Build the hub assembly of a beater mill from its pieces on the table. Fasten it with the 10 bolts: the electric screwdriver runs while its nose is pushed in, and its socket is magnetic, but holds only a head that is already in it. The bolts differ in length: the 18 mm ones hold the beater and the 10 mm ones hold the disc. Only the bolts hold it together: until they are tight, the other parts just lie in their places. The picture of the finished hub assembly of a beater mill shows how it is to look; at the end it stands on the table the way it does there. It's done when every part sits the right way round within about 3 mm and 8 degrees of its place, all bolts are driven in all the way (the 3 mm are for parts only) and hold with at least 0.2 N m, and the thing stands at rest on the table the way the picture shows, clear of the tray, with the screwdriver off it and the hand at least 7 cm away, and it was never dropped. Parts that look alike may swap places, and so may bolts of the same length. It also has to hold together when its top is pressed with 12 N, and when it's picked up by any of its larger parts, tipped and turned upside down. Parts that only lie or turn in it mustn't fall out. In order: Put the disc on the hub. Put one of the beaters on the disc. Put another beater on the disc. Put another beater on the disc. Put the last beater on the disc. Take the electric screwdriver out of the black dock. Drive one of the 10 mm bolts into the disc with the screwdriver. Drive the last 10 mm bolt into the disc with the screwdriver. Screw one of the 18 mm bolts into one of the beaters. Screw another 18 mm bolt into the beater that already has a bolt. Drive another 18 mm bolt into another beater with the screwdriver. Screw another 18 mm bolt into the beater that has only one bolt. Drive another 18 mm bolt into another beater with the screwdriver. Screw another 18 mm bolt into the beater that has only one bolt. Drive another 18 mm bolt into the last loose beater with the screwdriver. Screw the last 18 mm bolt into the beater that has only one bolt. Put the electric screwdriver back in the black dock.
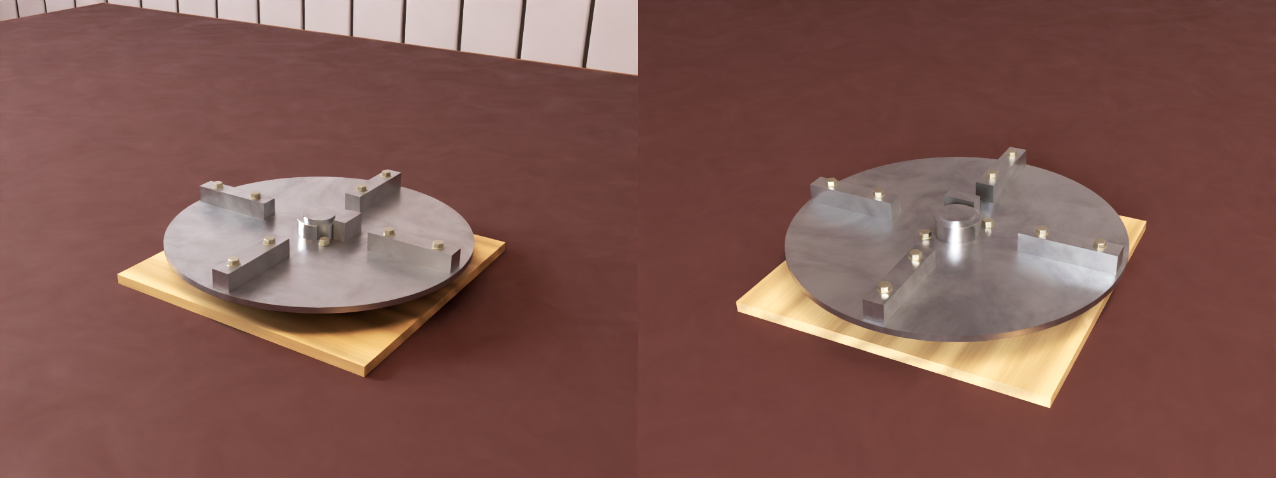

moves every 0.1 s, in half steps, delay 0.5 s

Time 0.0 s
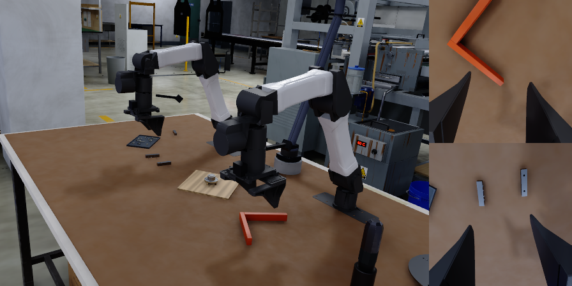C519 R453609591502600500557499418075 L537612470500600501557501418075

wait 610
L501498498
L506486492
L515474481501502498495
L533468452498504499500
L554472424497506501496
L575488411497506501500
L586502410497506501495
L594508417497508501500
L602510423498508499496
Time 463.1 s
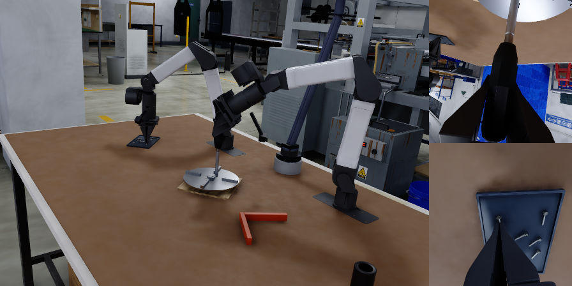C519 R440635634502600500400502500002 L505590551421555526469501405028

hold
hold
hold
hold
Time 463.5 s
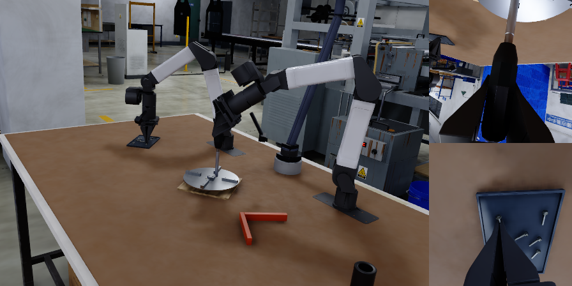C519 R440635634502600500400502500002 L505590551421555526469501405028

hold
hold
hold
hold
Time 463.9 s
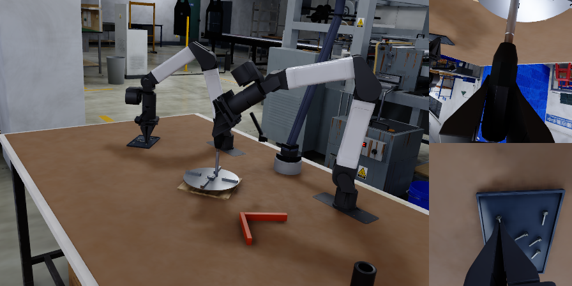C519 R440635634502600500400502500002 L505590551421555526469501405028

hold
hold
hold
hold
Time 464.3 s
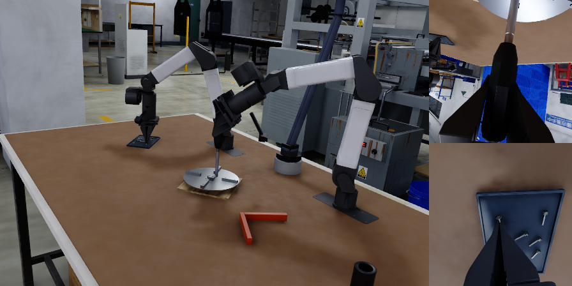C519 R440635634502600500400502500002 L505590551421555526469501405028

hold
hold
hold
hold
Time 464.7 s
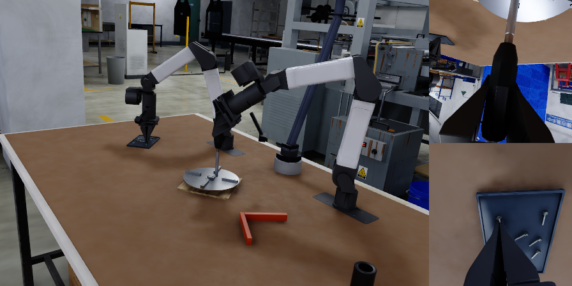C519 R440635634502600500400502500002 L505590551421555526469501405028

hold
hold
hold
hold
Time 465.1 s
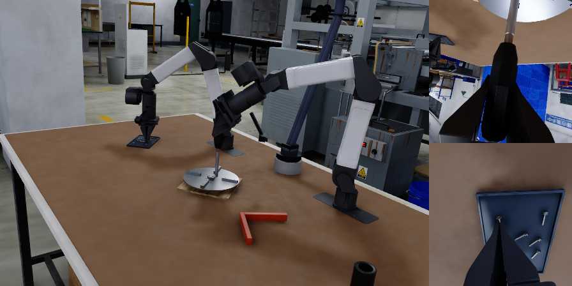C519 R440635634502600500400502500002 L505590551421555526469501405028

hold
hold
hold
hold
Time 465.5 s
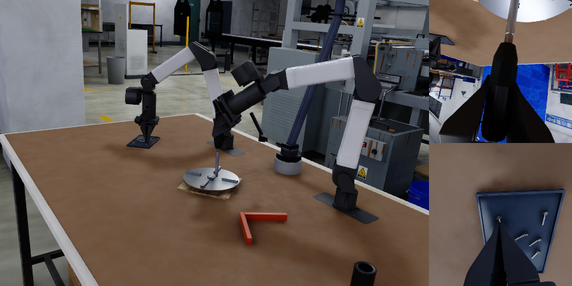C519 R440635634502600500400502500002 L505590551421555526469501405028

hold
hold
R500496500501500498500 L517518493496500491500
R492468494498498504500 L541564490492500477500
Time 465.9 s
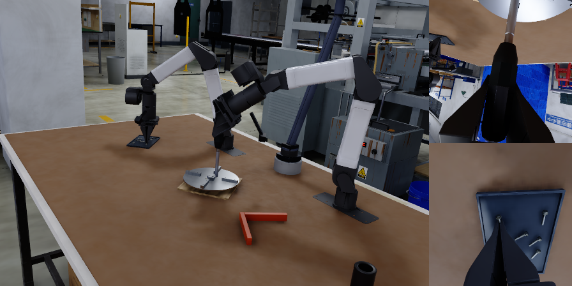C519 R440635634502600500400502500002 L505590551421555526469501405028

R492440482494494503500 L559600484488500467500
R496418461487486502500 L569622478485498456500
R509422432476474498500 L573626473481498451500
R525450402464462490500 L573618473480498448500
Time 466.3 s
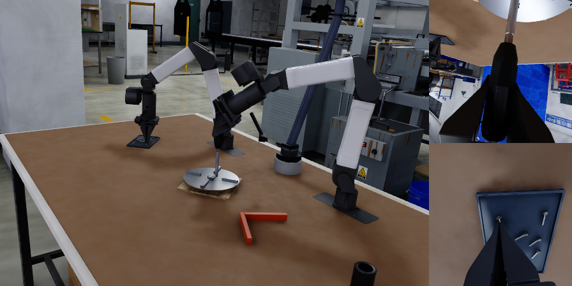C519 R440635634502600500400502499002 L505590551421555526469501405028

R538474382456456485500 L573614473
R543486373450454483500
R547490373450454480500
R551488375447456481500
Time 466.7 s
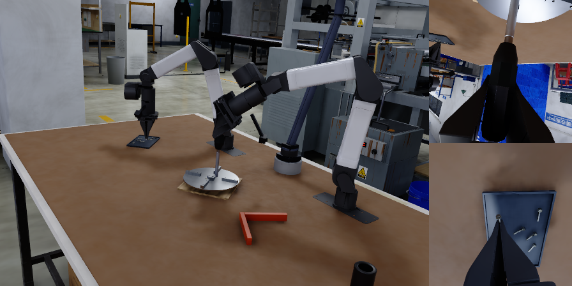C519 R440626628504600493400503493002 L506591551421555526469501405028

R557482376447456481500
R561476374443458479500
R565470374441460480500
R569466380439464479500
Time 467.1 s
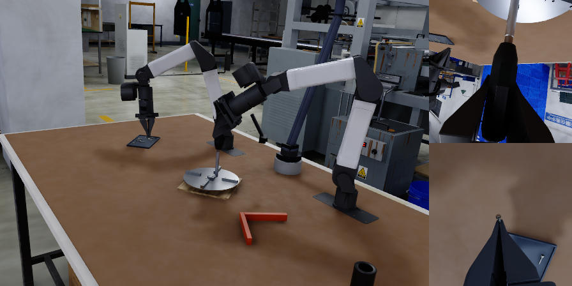C519 R447622608517594469406506466002 L506591551421555526469501405028

R572462386438468476500
R572458391436470475500
R569454401440476477500
R562450418450482480500
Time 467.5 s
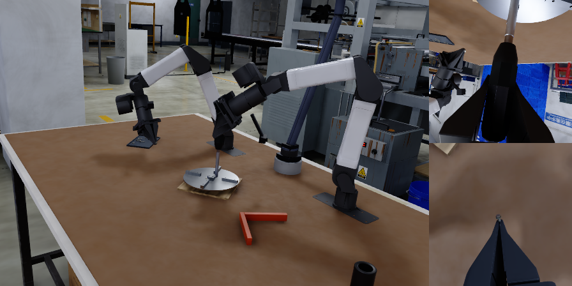C519 R457619587537577447418500443002 L506591551421555526469501405028

R550448440463490485500
R536450462
R524462481
R515472492
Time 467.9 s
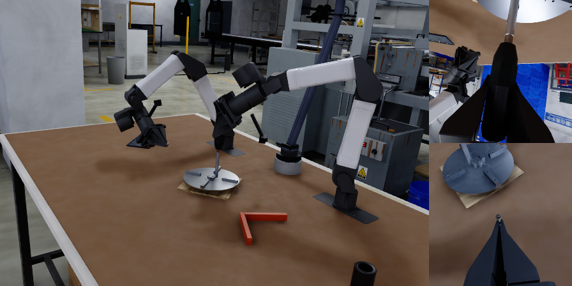C519 R469612568556548433429486431002 L506591551421555526469501405028

hold
hold
hold
hold
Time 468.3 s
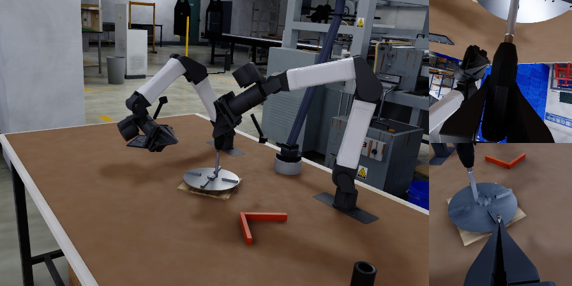C519 R475605561562534429431480431002 L506591551421555526469501405028

hold
hold
hold
hold
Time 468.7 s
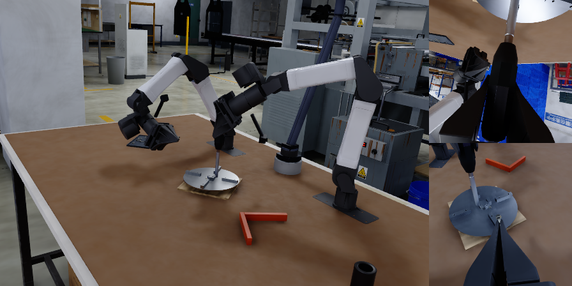C519 R476604561561534429431480431002 L506591551421555526469501405028

hold
hold
hold
hold
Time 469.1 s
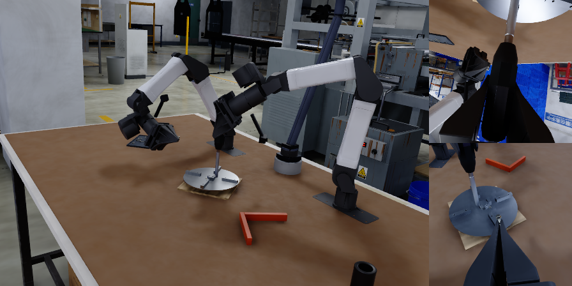C519 R476604561561534429431480431002 L506591551421555526469501405028

hold
hold
hold
hold
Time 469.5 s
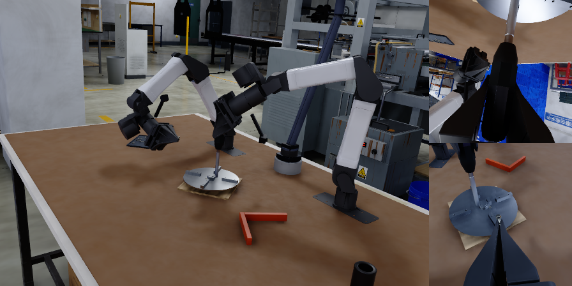C519 R476604561561534429431480431002 L506591551421555526469501405028

hold
hold
hold
hold
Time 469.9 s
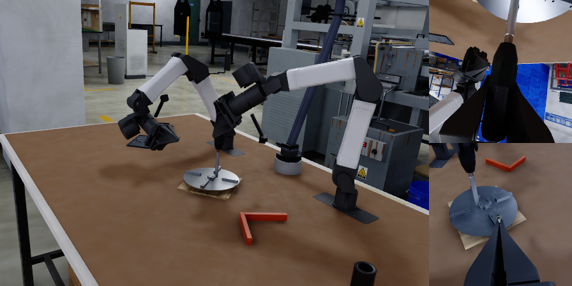C519 R476604561561534429431480431002 L506591551421555526469501405028

hold
hold
L556586476485500460500
L520532484491498484500
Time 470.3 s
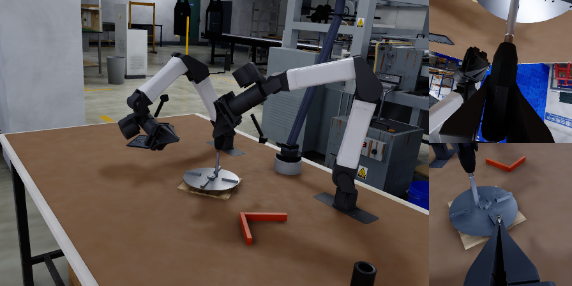C519 R476604561561534429431480431002 L506591551421555526469501405028

L500494491495498497500
L494484494497498501500
L505504496496500495500
L530550491490500476500
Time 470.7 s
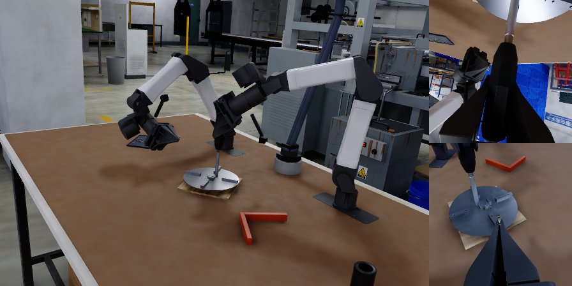C519 R476604561561534429431480431002 L506591551421555526470501405028

L548586482486498463500
L561608476482498454500
L568622470480498448500
L572628468
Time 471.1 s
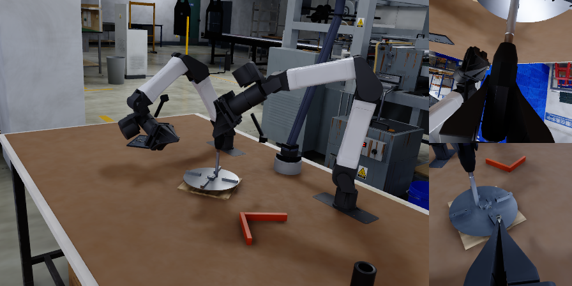C519 R476604561562534429431480431002 L506590551420554526470500405028

L573628469478500448500
L575628470
hold
hold
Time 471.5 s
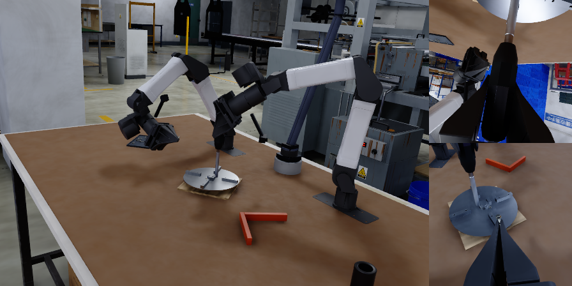C519 R476604561562534429431480431002 L506591551421555526470501405028

hold
hold
hold
hold
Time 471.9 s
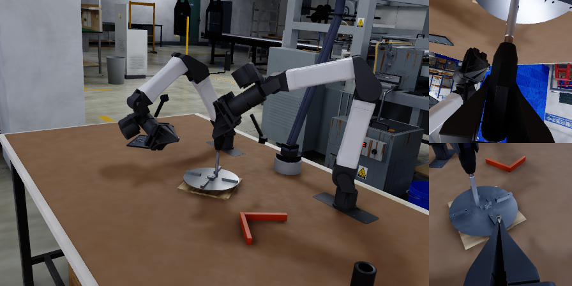C519 R476604561562534429431480431002 L506592551421556526470501405028

hold
hold
hold
hold
